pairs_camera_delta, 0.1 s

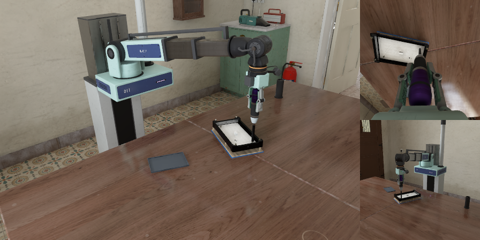R 289 -54 1120, 5 89 45, 47 37 -80, 32. Base. Camera 658, -5 -89 -44

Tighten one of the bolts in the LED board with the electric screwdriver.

position x=+2 y=+3 z=+1 rotation rx=+0.0 ry=+0.1 rz=-0.1 grip=-10 | base forward=+0 left=+0 turn_left=+0.0
